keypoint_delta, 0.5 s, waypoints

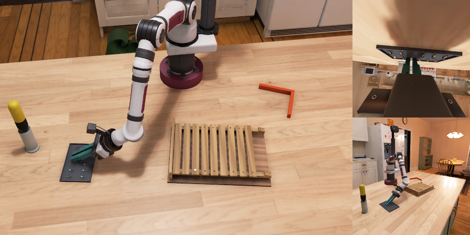R -322 978 729, -82 57 5, -6 1 -100, 6. Camera 995, 0 74 68, 100 0 0

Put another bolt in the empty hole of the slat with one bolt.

R515460505500500496500500504
